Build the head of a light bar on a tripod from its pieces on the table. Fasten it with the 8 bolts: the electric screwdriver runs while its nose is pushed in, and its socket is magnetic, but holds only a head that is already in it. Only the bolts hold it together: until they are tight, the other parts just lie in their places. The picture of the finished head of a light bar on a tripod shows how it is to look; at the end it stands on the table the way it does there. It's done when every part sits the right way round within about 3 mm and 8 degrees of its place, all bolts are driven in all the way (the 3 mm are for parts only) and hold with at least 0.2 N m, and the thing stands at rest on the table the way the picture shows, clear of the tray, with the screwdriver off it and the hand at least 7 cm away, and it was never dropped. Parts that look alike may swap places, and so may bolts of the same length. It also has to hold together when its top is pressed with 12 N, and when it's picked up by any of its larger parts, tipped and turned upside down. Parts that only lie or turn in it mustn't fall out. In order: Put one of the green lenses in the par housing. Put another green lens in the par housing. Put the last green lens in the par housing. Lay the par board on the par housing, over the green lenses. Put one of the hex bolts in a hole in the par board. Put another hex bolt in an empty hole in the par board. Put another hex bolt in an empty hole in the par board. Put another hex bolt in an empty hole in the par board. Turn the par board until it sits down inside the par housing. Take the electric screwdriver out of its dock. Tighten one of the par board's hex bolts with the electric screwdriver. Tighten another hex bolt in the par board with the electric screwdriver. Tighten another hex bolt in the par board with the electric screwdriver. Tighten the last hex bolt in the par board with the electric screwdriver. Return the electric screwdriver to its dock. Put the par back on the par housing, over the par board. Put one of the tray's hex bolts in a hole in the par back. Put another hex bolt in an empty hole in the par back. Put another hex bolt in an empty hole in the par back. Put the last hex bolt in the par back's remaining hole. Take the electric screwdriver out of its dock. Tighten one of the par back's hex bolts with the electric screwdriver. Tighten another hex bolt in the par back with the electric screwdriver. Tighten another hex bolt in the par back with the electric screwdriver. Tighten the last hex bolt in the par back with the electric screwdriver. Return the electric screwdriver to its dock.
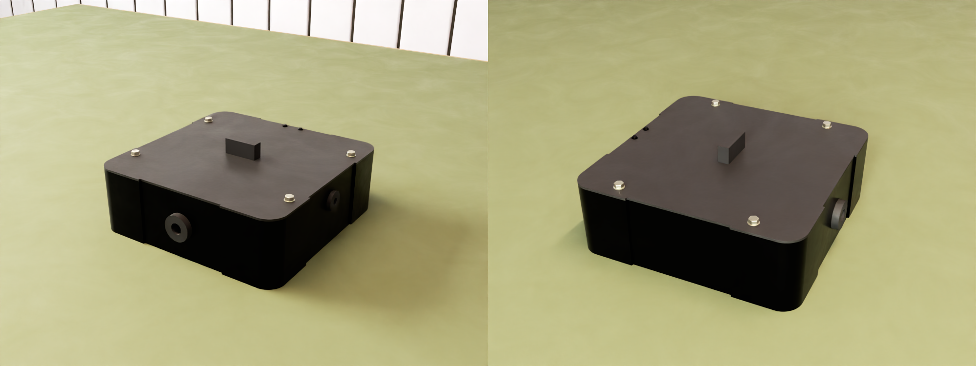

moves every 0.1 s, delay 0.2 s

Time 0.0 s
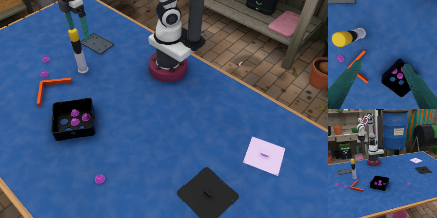C550 R422671489499600500573501431080

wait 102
R500499500
R498494501
R495489502500501500492
R483492506500505500500
R469500510499508501486
R462515514499509501500
R463528516499509501494
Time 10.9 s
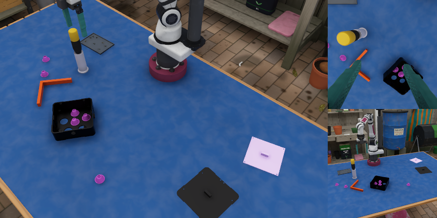C550 R419668490499600500571501429073

R466537516500509502500
R468540516500509502495
R469540516500509502500
R469539517500508502496
R468540518500508503500
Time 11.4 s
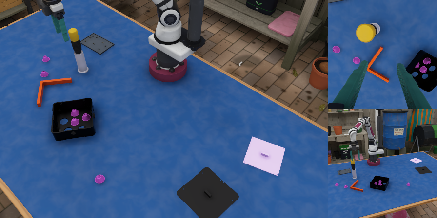C550 R403679497498600499560501420055

R468540520499509503500
R467539522499509502500
R466536525500509502496
R465535526500510503500
R465534527500510503500
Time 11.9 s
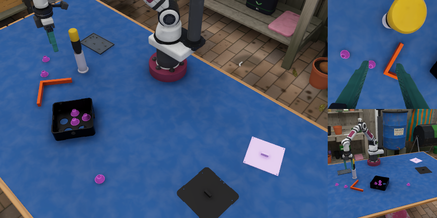C550 R386701507497600498546500411051

R467534528500509503500
R468534530500509502500
R470532530500509502500
R472528528500508503503
R481523520501505503500
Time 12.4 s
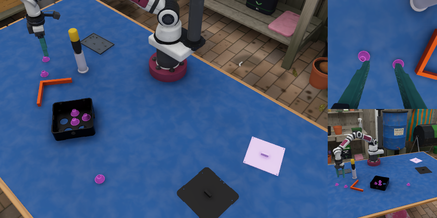C550 R369718521495600499531500405047

R490519510501503502500
R495512503500501501496
hold
hold
R500500500
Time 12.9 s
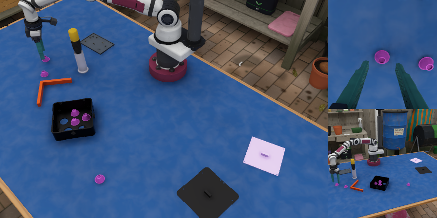C550 R361729529493600499523501403050

hold
hold
hold
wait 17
R500504500
R501509501
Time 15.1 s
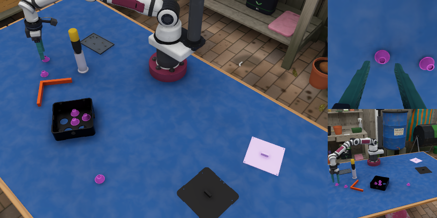C550 R361730529493600499523501403046

R501512501
R501512501
R500511500
R499510500
R499507500
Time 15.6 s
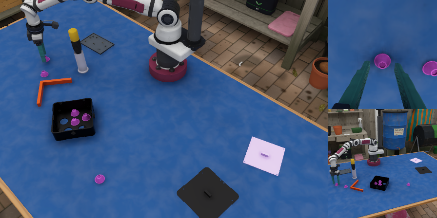C550 R362734529493600499523501403046

hold
hold
hold
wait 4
R500502499
R500503499
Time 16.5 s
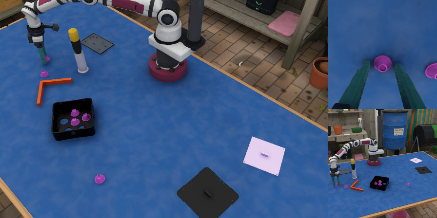C550 R361737529493600499523501403046

R500504500
R500504501
R500500500
hold
hold
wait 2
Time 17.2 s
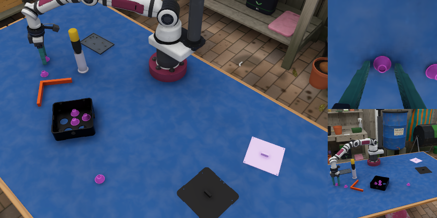C550 R361738529493600499523501403046

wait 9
R500499500
hold
hold
hold
hold
hold
hold
hold
R500500500500500500494
hold
hold
R500500500500500500494
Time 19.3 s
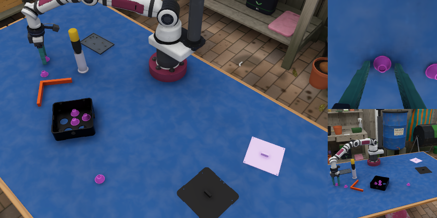C550 R361737529493600499523501403046

hold
R500500500500500500494
hold
hold
hold
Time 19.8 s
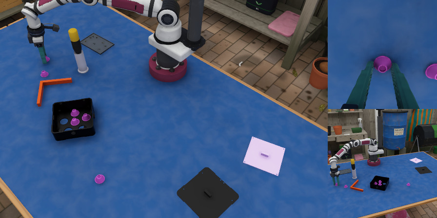C550 R361737529493600499523501403032

R500500500500500500494
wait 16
R500496500
R500489500
R501480496500501500500
R502471488
R502467478500502500500
R504466468500503500500
R506472460500504499500
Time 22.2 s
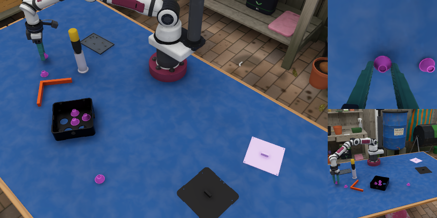C550 R362730527492600499522501403032

R510481453500505499500
R512491448499505499500
R513496446499505500500
R514499446499505500500
R516500448499506499500
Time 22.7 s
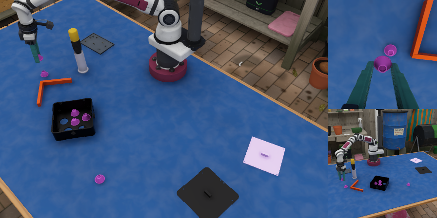C550 R365718509492600500516502401032

R519500449499506499500
R521499450499505499500
R522500452500505500500
R524500453500505500500
R525500453499506500500
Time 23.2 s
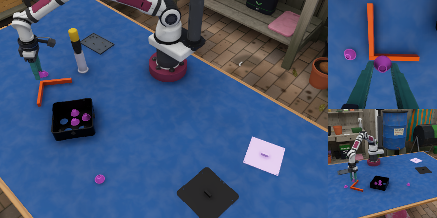C550 R374717480492600501505501400032

R527500454499506499500
R527501455499505499500
R528501455499505499500
R528503458499505499500
R530505463499505499500
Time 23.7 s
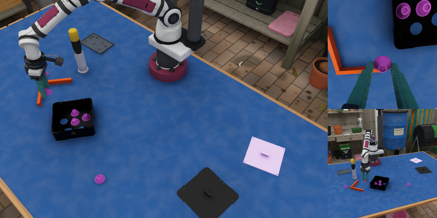C550 R387718456492600502495501400032

R527508471499504500500
R518510481499503500500
R510509490
R504505496
hold
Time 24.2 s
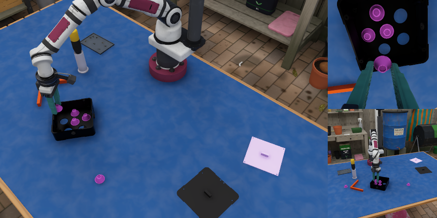C550 R400721439492600501488500401032

hold
hold
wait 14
R500505500
R500511501501500500500
R499517502
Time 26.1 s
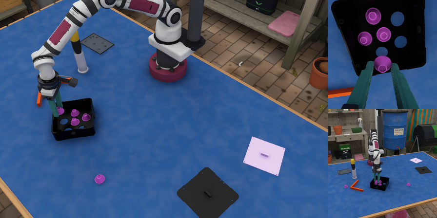C550 R401722438493600501487500401032

R499521501
R499523500
R499522499
R500518500
R500512500
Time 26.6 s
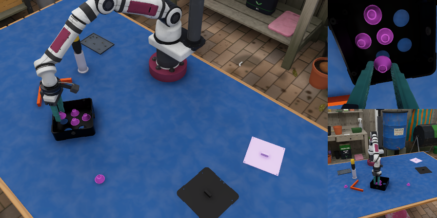C550 R401729438493600502487501401032

R500506500
hold
hold
hold
hold
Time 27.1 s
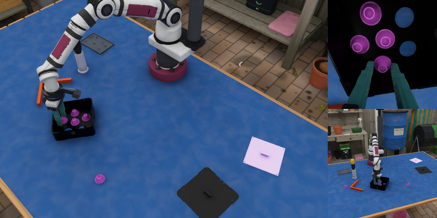C550 R401736438493600502487501401032

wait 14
R500501500
hold
R500502500
R500502500
R500502500
hold
hold
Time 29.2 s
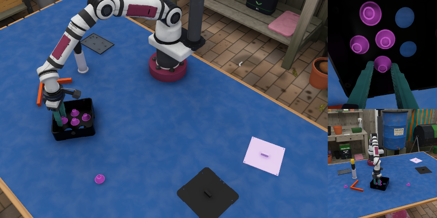C550 R401737438493600502487501401032

R501501500
hold
R501502501
R500502501
R499502500
hold
R500502499
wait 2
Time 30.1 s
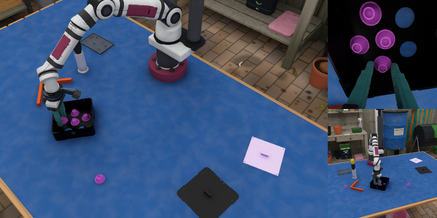C550 R401737438493600502487501401032

R500501500
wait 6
R500501500500500500514
R500501500500500500508
hold
hold
hold
hold
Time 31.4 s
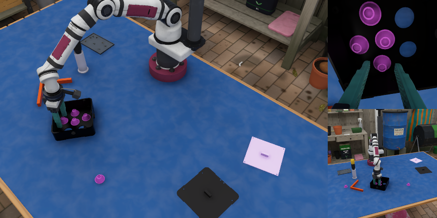C550 R401737438493600502487501401045

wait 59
R500498500
R501491500
R501481500
R500471500
R496467504500502500500
R487470515500505499500
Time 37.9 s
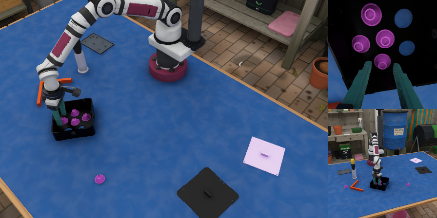C550 R401733438493600502487501401040

R478480526500508499505
R472492535500511499500
R469501540500513499504
R469505543500514498500
R471507545500514499500
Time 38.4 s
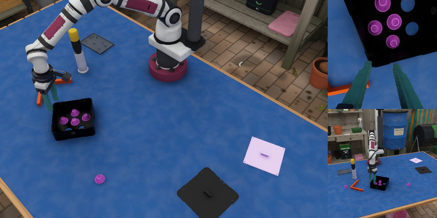C550 R394721448494600502477500403045

R473507547500513499500
R475507549500513499500
R476506550500513499504
R477505550500514500500
R479505551500514500500
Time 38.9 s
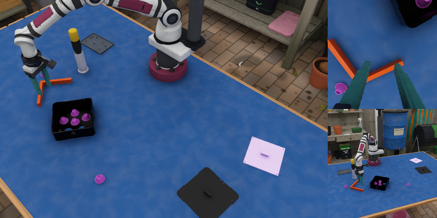C550 R379724471498600502455501411044

R481505550500513499500
R484505548500511499500
R489506541500509500500
R493510527500506500500
R497511512501503500503
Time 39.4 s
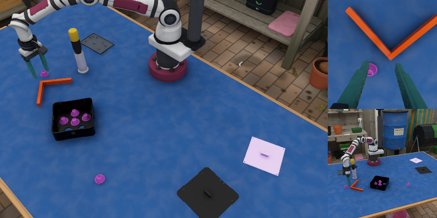C550 R369726496501600501436501423048

R499508504
hold
R500500500500500501495
R500500500
hold
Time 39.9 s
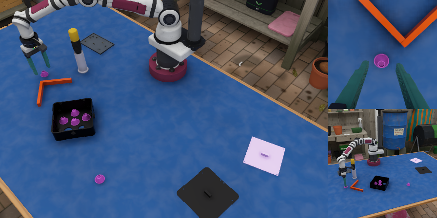C550 R367730503501600501431501427051

hold
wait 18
R500502500
R500506501
R500510502
R500512502
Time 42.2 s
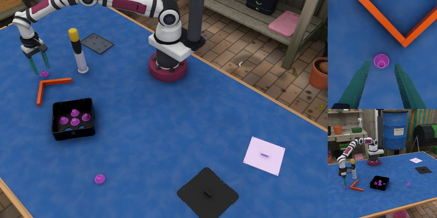C550 R367731503500600501431501427046

R500512501
R500511500
R500508500
hold
hold
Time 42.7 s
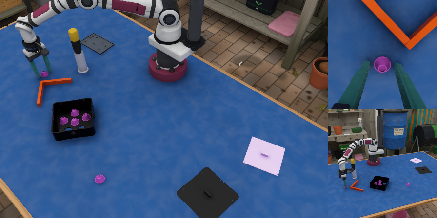C550 R367736504500600501431501427046

hold
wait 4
R500502500
R500503499
R500504499
R499504500
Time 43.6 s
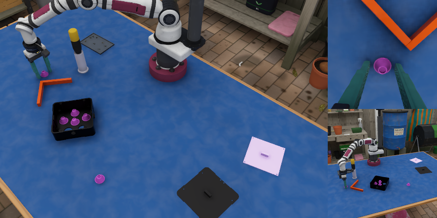C550 R367737504500600501431501427046

R500500500
hold
hold
hold
hold
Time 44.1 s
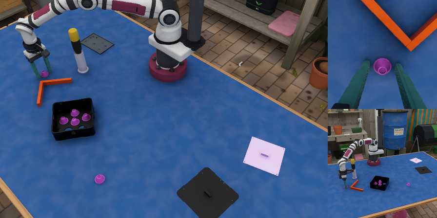C550 R367738504500600501431501427046

hold
hold
hold
hold
hold
hold
hold
hold
R500499499
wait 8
R500499500500500500494
hold
hold
R500500500500500500494
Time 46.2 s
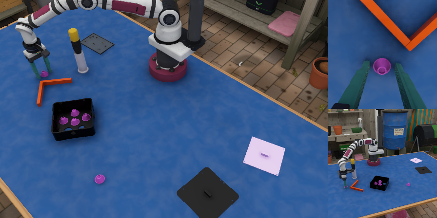C550 R367737503500600501431501427046

R500500500500500500494
R500500500500500500494
R500500500500500500494
hold
hold
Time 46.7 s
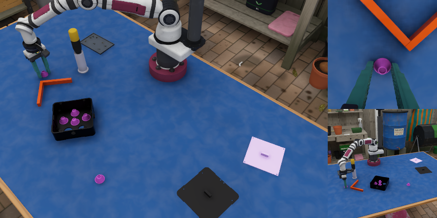C550 R367737503500600501431501427033

R500500500500500500494
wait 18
R500496500
R500489500
R501480495500498500500
R502473488500493499500
R504469479500487499500
R507467472500482499500
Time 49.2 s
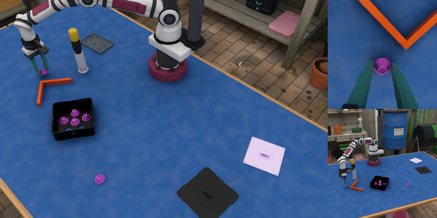C550 R368731502500600501433500426032

R511472464500478500500
R514481459500474500500
R517490454500471499500
R518497450500469499500
R519500449499468499500
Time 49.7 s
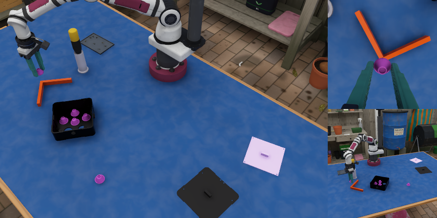C550 R372718486499600502465501407032

R520500450499468499500
R522499452499468500500
R524499453500467500500
R526499454500467500500
R528500456499468499500
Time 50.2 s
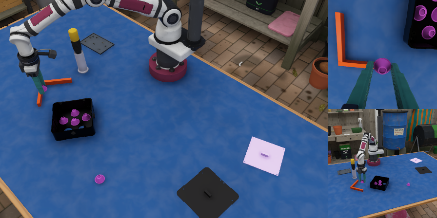C550 R383718461498600501520502402032

R529499457499469499500
R529499459499470499500
R527500464500472500500
R526503469500475500500
R524505473500478499500
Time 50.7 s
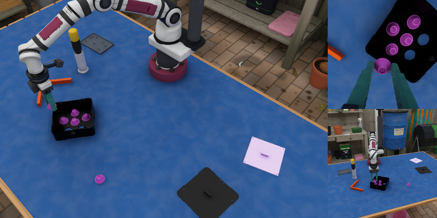C550 R396717439498600501569502428032

R522505477499481499500
R517506483499486500500
R511508490499491500500
R505508495
hold
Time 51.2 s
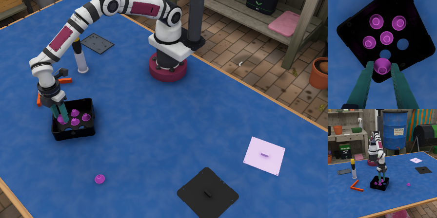C550 R407720427498600500589502455032

R500501500500500500500
hold
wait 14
R500501500
R500507500
R500514500
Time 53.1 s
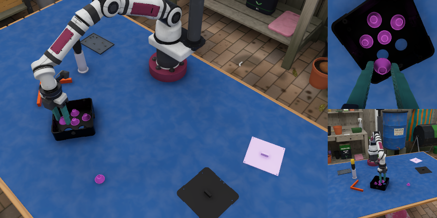C550 R408722427498600500590501456032

R501520500
R501522500
R501523500
R501521500
R500516500
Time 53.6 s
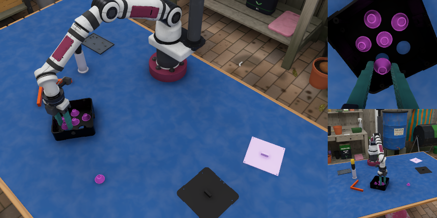C550 R408730427499600500590501457032

R500510500
R499505500
hold
hold
hold
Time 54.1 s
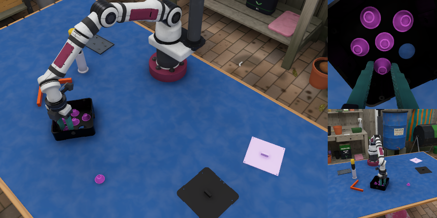C550 R408736427498600500590501457032

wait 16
R500501500
R500502500
R500502500
R500502500
R501503501
hold
